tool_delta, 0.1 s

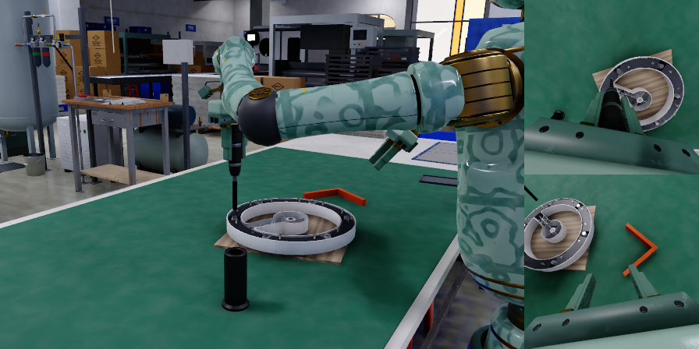R 320 281 1241, -64 77 3, 5 0 100, 60. L -59 214 1015, 0 100 0, 74 0 67, 29. Base. Camera 417, 0 25 97, 100 -1 0

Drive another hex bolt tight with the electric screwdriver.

R500500500 L499501509500500500490
